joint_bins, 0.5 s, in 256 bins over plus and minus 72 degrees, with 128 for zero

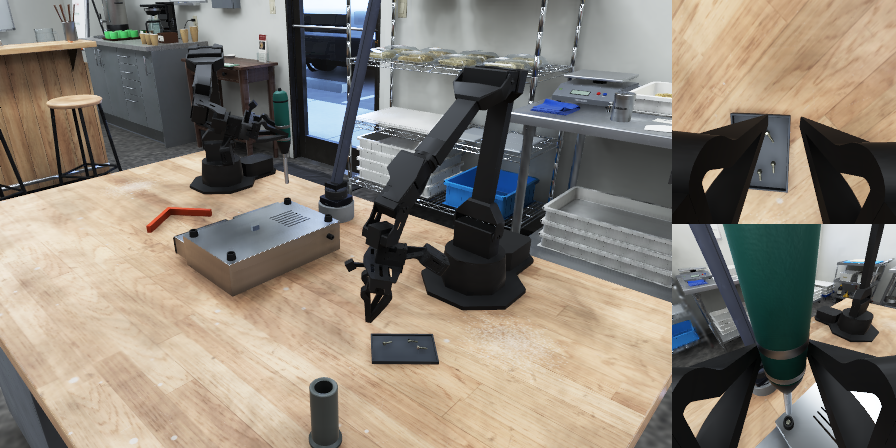R joints 53 10 98 74 82 74, 150 -29 262, -73 61 -30, 64 77 0, 37. L joints 4 -8 134 4 44 132, 351 439 56, 16 -6 -98, -75 -65 -9, 29. Camera 943 953 587, -64 -65 -41, -71 71 -2

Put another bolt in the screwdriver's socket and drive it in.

128 128 128 128 128 128 105 117 129 130 129 128 167 112
